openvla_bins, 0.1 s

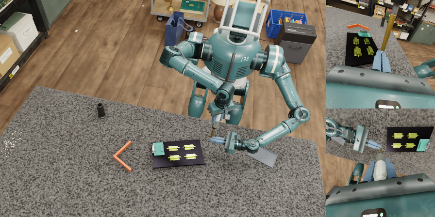R 265 53 1333, -3 62 79, -95 24 -22, 27. L 269 169 1475, -93 -13 34, 32 -74 59, 2. Base. Camera 1359, 3 -62 -79

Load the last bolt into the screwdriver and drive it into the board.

128 128 128 129 116 113 0 128 128 128 128 128 128 7 128 128 128
